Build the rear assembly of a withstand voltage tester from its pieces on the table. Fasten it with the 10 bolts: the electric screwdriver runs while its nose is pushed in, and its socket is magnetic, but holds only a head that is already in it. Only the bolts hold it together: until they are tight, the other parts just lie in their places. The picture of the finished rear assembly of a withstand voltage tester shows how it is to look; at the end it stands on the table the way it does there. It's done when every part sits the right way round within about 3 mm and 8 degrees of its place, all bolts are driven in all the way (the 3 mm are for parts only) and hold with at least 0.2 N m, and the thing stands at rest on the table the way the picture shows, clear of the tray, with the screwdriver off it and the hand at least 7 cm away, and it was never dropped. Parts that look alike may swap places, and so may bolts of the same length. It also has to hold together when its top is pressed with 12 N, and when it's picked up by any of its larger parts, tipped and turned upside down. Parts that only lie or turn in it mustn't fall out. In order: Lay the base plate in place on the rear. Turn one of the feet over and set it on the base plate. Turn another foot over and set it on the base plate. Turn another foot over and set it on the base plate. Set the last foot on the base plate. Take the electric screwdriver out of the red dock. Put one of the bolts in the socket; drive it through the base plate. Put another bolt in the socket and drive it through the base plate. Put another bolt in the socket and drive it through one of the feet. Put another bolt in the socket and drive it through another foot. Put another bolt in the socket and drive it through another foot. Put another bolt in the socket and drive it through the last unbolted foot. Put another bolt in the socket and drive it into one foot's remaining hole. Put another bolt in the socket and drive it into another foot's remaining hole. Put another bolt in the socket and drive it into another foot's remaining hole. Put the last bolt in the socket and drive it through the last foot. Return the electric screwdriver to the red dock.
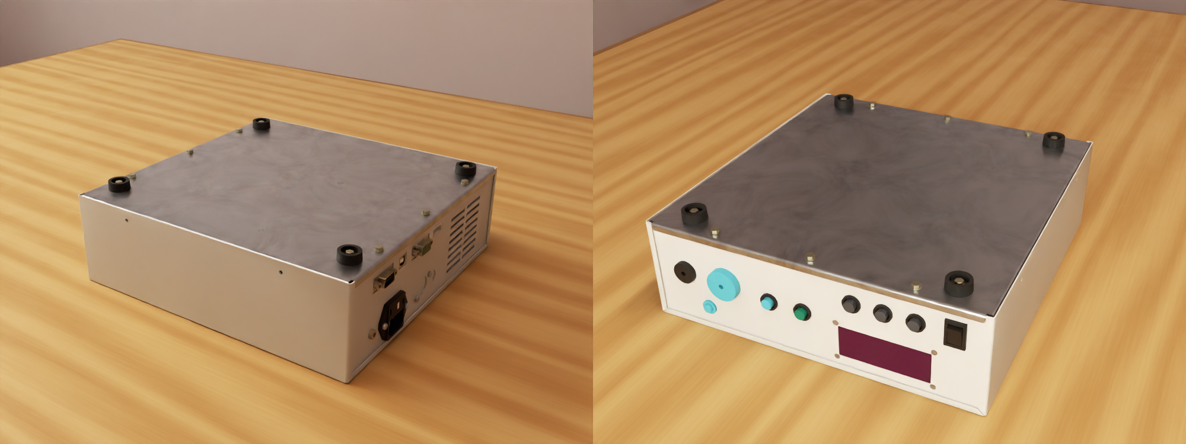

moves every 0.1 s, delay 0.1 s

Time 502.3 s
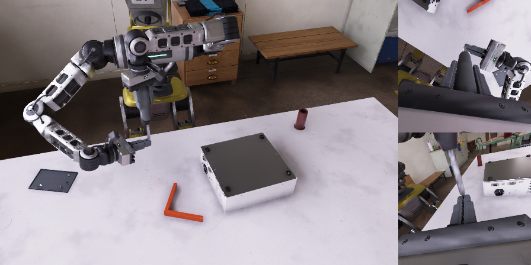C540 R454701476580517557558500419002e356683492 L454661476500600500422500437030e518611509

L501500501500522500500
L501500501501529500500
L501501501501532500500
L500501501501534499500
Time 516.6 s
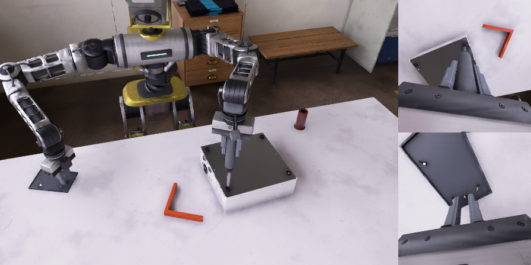C540 R377733458500600501541499591016e333655510 L522675435500600500403500526030e536633505

R500505500 L501503501
R500503500
R500501500 L500500500
hold
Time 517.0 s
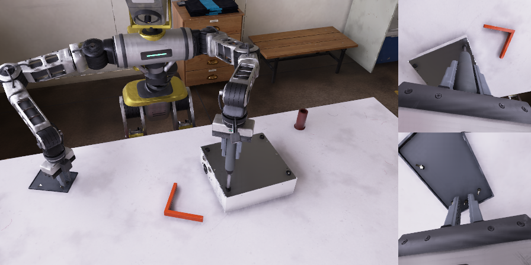C540 R376735458500600501542499591016e333656510 L522677435500600500403500526030e537633505

R500500500500500500484
hold
hold
hold
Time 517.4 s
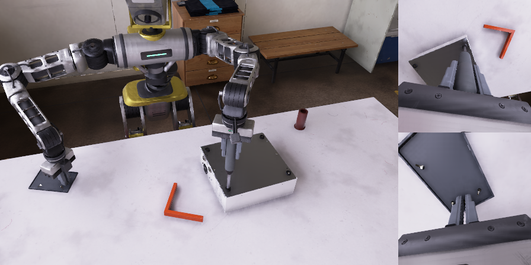C540 R376735458500600501542499591006e333656510 L522677435500600500403500526030e537633505

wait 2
R500499500
R500498500
R499496500
R497494502
R493494505
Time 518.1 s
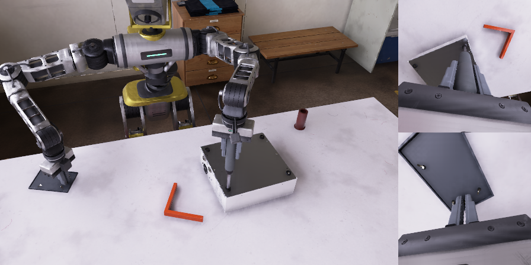C540 R375733458500600501542499591006e332655510 L522677435500600500403500526030e537633505

R487497507
R485501508
R488504506
R493505504
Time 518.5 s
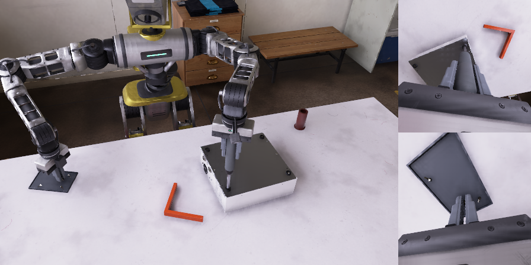C540 R370734461501600501542499591006e330653515 L522677435500600500403500526030e537633505

R497505502
R499503500500500500515
R500501499500500500505
hold
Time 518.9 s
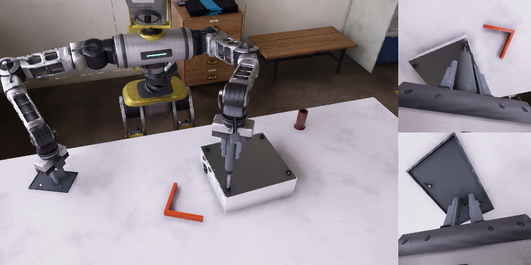C540 R370735461500600501542499591011e330653515 L522677435500600500403500526030e537633505

hold
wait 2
R500498500
R500494500
R502490499
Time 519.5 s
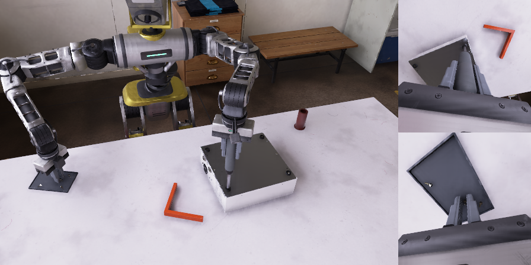C540 R370733461500600501542499591011e330653515 L522677435500600500403500526030e537633505

R505489498
R507490497
R508493497
R506495498
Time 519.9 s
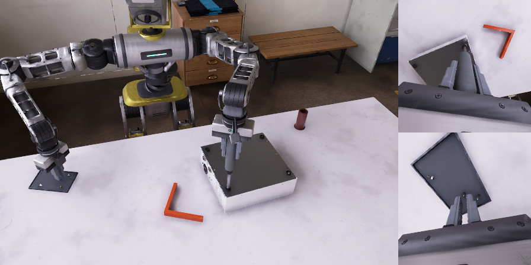C540 R372730460500600501542499591011e331653514 L522677435500600500403500526030e537633505

hold
hold
R500500500
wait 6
R500500500 L500500499
L500501499
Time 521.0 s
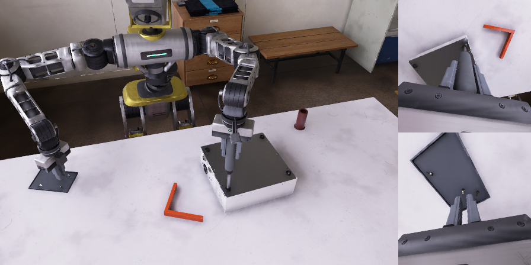C540 R373729460500600501542499591011e331653514 L522677435500600500403500526030e536633505

hold
L500501500
L500501500
hold
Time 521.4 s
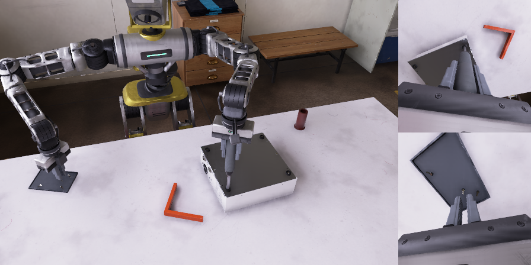C540 R373729460500600501542499591011e331653514 L522678435500600500403500526030e536634505

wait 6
L500500500
L501500500
hold
L502500499
hold
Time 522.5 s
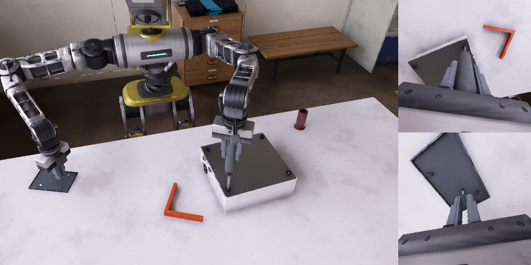C540 R373729460500600501542499591011e331653514 L522678435499600500403499526030e536634504

L502501499
hold
hold
hold
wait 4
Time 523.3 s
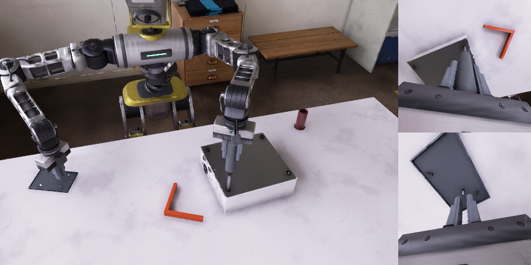C540 R373729460500600501542499591011e331653514 L522678435499600500403499526030e536634504

hold
L500503500
L498504500
L498505500
L499505499
L500505499
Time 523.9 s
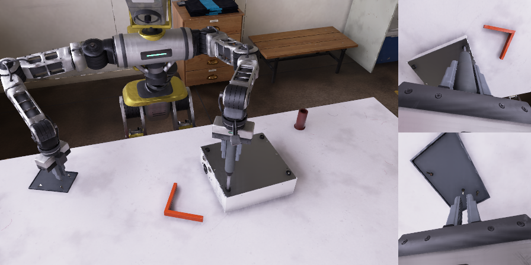C540 R373729460501600501542499591011e331653514 L522678435500600500403500526030e536634504

L500505499500500500500
L500506500
hold
L500506499
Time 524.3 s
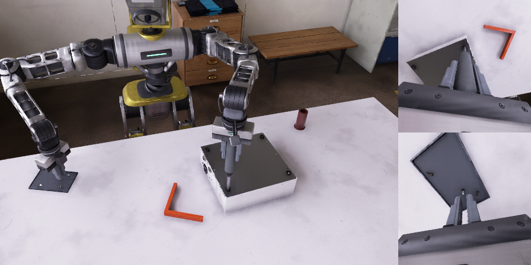C540 R373729460501600501542499591011e331653514 L522679435500600500403500526030e537634505

hold
L499506499
L500507499
hold
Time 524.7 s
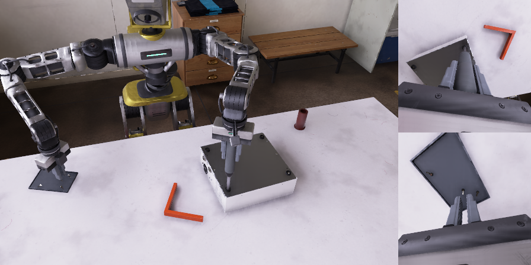C540 R373729460501600501542499591011e331653514 L522679435500600500403500526030e537635504

hold
hold
hold
hold
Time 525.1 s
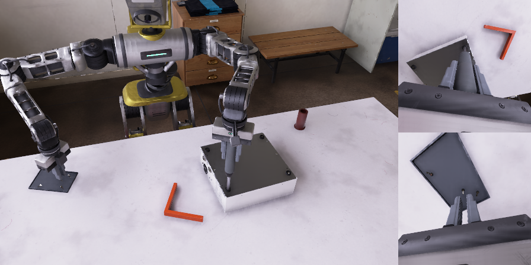C540 R373729460501600501542499591011e331653514 L522679435500600500403500526030e537635504

hold
hold
hold
hold
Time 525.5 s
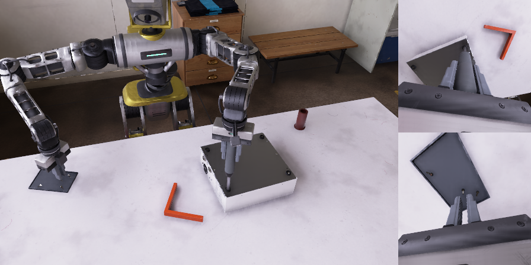C540 R373729460501600501542499591011e331653514 L522679435500600500403500526030e537635504

L500507499
hold
hold
L500506499
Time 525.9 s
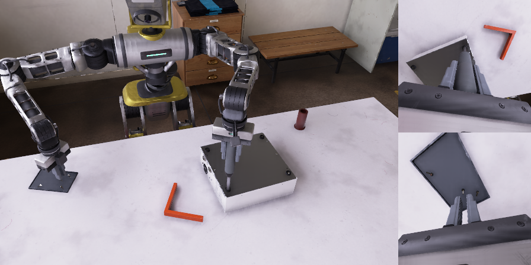C540 R373729460501600501542499591011e331653514 L522679435500600500403500526030e537635504

hold
hold
L500506499
hold
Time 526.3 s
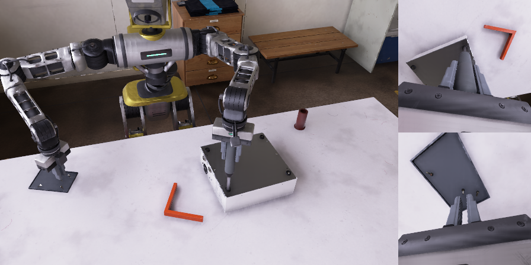C540 R373729460501600501542499591011e331653514 L522680435500600500403500526030e537635504

L500507499
hold
hold
hold
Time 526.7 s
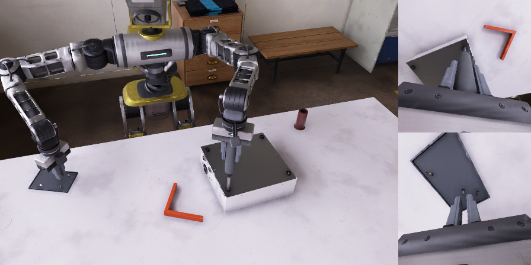C540 R373729460501600501542499591011e331653514 L522680435500600500403500526030e537635504

hold
hold
hold
L500507499
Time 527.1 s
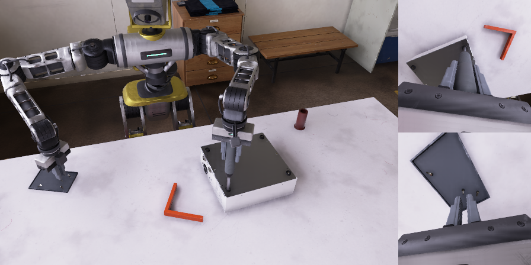C540 R373729460501600501542499591011e331653514 L522680435500600500403500525030e537635504

hold
hold
hold
hold
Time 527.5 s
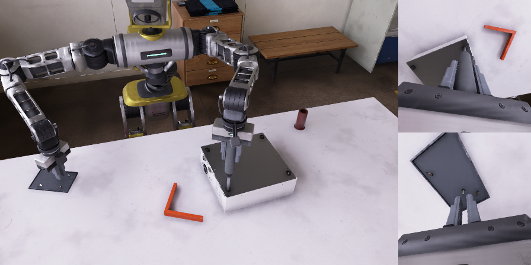C540 R373729460501600501542499591011e331653514 L522680435500600500403500526030e537635504

hold
Le502511499
hold
L500507499
hold
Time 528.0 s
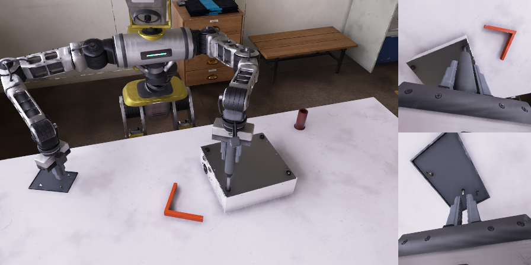C540 R373729460501600501542499591011e331653514 L522680435500600500403500526030e537637504

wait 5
R500501499 L500506499
R500503499500503500500 L500504499
R500506499500506500500 L500501499
R500509498500509500500 L500498499
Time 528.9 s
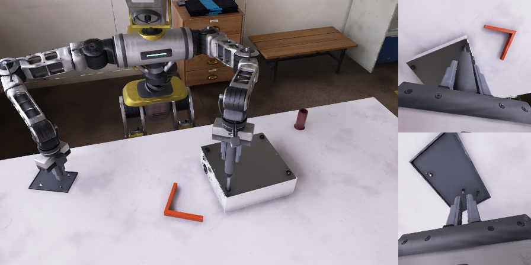C540 R373731460501600501547499588011e331653514 L522679435500600500403500526030e537637504

R500511498500510500500 L499494499
R500512498500509500500 L498488500
R501510499500507500500 L494480503499498500500
R500506500 L487478507499495500500
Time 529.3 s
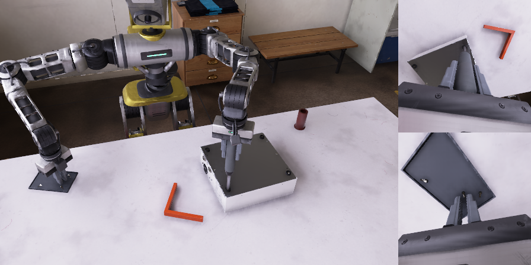C540 R373735459501600501557499582011e332655512 L521675435500600500403500524030e536634504

R499503500500501500489 L480484512500492500500
L472488517500488500500
R499503500 L466490522500486500500
L462492526501484500500
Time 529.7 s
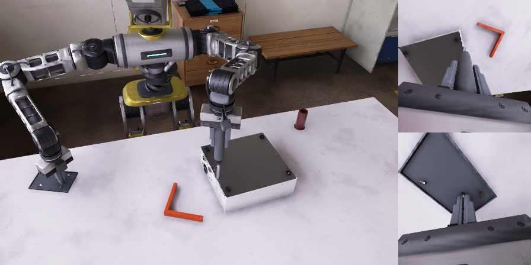C540 R373735459501600501558499581002e332655512 L507669444500600499400500505030e538631506

L459493528501483500500
L457493527500483501500
L458493526500483501500
L460494524501483500500
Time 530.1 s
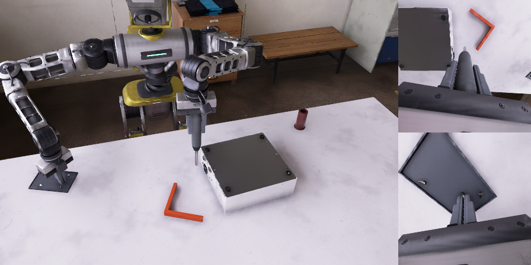C540 R373735459501600501558499581002e332655512 L491666454500600499402500482030e538629506

L460493524501484500500
L458493525500483500500
L456493525500483500500
L456492525500483501500
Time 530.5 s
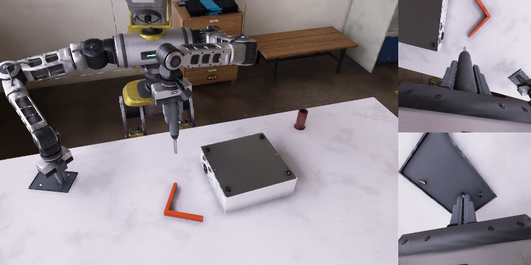C540 R373735459501600501558499581002e332655512 L470663466500600500411500455030e530626504

L460492524500483501500e479486499
L466495521500485500500
L473497517500489500500
L481497513500492500500
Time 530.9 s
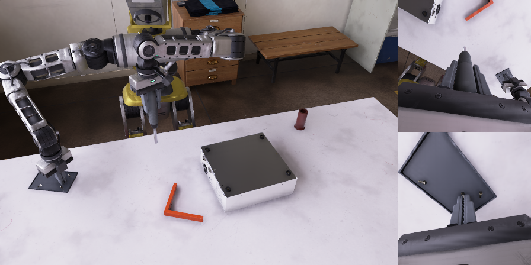C540 R373735459501600501558499581002e332655512 L456661475500600499422500438030e522621504

L488497508500495500500
L494499503
hold
hold
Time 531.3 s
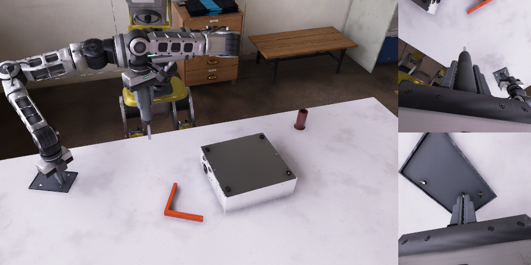C540 R373735459501600501558499581002e332655512 L454661476500600499423500436030e520620504

L500499499
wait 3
R499502501
R500499501
R502496501500497499500
R506492501500490497500
